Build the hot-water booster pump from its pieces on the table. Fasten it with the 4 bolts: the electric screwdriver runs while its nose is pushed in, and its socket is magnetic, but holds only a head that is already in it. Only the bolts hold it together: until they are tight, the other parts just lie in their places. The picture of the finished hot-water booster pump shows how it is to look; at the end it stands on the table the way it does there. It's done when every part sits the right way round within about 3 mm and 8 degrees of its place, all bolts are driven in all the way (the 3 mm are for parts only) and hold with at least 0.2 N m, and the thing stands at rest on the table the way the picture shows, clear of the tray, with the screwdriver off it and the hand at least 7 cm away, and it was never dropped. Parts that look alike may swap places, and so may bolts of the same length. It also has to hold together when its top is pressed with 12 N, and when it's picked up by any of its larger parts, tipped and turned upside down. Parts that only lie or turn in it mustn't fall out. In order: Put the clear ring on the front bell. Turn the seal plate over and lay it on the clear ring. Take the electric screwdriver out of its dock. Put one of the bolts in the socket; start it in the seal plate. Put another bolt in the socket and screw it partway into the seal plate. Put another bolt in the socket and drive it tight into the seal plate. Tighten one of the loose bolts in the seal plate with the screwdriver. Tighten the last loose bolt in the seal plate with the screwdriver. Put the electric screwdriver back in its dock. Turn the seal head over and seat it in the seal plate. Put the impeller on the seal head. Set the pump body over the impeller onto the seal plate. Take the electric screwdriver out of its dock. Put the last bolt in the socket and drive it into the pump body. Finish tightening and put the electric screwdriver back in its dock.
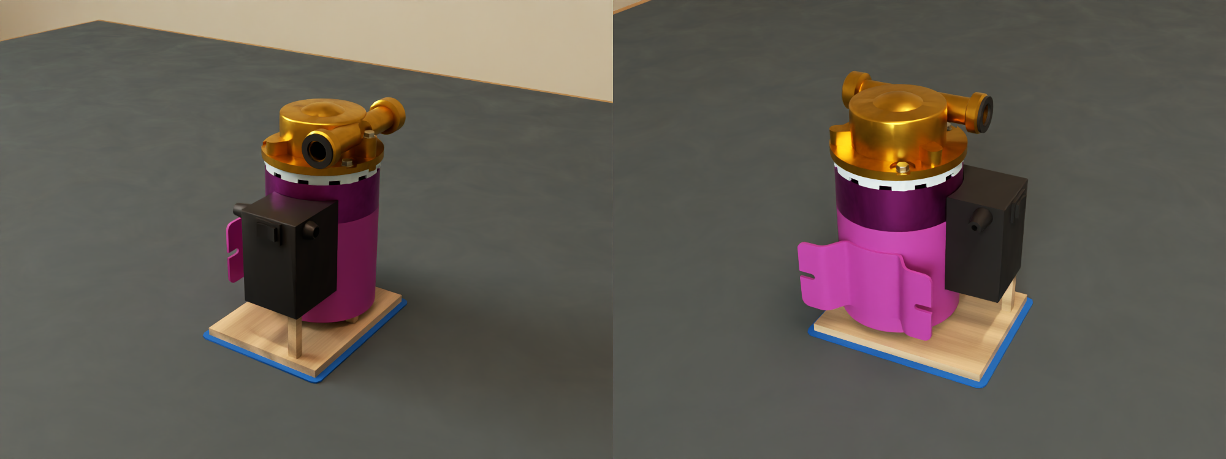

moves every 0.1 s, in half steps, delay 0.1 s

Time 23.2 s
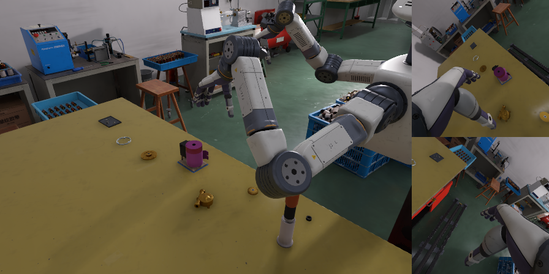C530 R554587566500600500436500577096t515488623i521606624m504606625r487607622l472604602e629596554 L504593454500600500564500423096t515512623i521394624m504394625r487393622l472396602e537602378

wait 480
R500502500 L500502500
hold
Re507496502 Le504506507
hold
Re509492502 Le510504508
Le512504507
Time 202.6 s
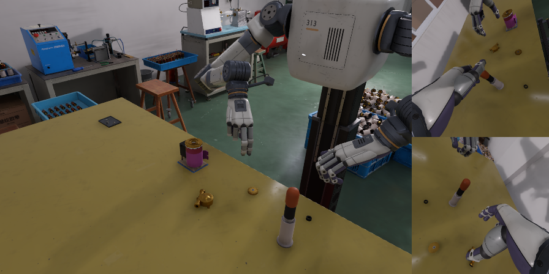C530 R524619441499600500504500400085t515497625i524597625m506597625r490540566l479539559e499599539 L580616389500600498597500476000t564404580i523420605m505416611r487422606l468432591e681543376

hold
hold
hold
hold
hold
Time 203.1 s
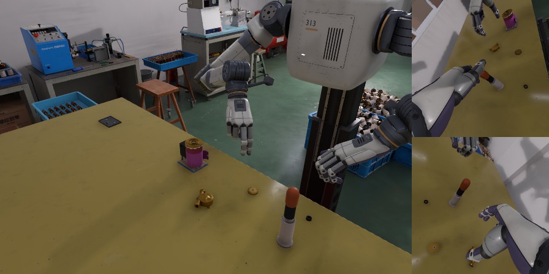C530 R524619442500600500504500400085t515497625i524597625m506597625r490540566l479539559e499599540 L580615390500600498597499476000t564404580i523420605m505416611r487422606l468432591e681543376

hold
hold
hold
hold
hold
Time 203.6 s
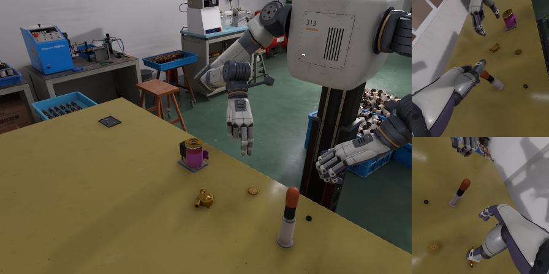C530 R524619442500600500504500400085t515497625i524597625m506597625r490540566l479539559e499599540 L580615390500600498597499476000t564404580i523420605m505416611r487422606l468432591e681543376

hold
hold
hold
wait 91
Le505514503
Re500500500
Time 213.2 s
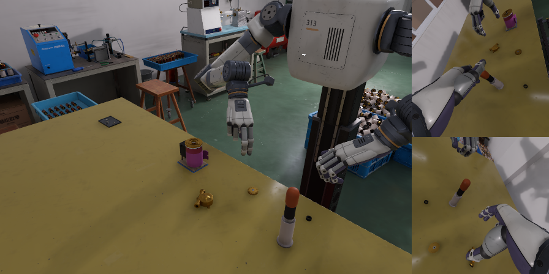C530 R524619442499600500504500400085t515497625i524597625m506597625r490540566l479539559e499600539 L580615390500600498597500476000t564404580i523420605m505416611r487422606l468432591e681544376

Le505520505
Re503492503
Le508528506
Re504488505
Le507530509
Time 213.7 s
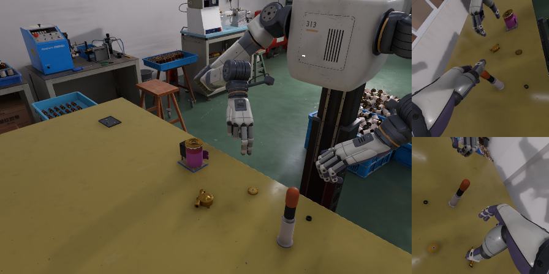C530 R524619442500600500504500400085t515497625i524597625m506597625r490540566l479539559e498601539 L580616390500600498597499476000t564404580i523420605m505416611r487422606l468432591e682548377

Re504488505
Le507532509
Re503490503
Le507534509
Le505526509
